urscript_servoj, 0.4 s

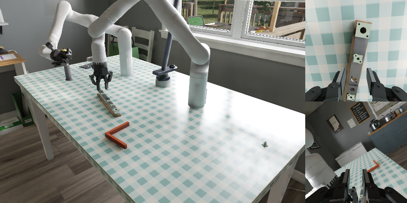R joints -40 67 -38 92 -55 76 110, 541 -181 1004, 0 100 8, 85 4 -53, 22. L joints 55 43 11 87 -9 51 52, 409 -65 843, 1 1 -100, -100 7 -1, 38. Camera 981 1032 1339, -59 -68 -44, -76 65 -1
servoj([-0.7047, 1.1779, -0.6592, 1.6114, -0.9599, 1.3328, 1.9156]) # right
rq_move(188) # right
servoj([0.9614, 0.7510, 0.1863, 1.5248, -0.1526, 0.8820, 0.9083]) # left
rq_move(143) # left

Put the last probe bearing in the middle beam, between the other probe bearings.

servoj([0.9050, 0.6023, 0.2518, 1.6556, -0.1694, 0.9057, 0.8515]) # left
rq_move(152) # left
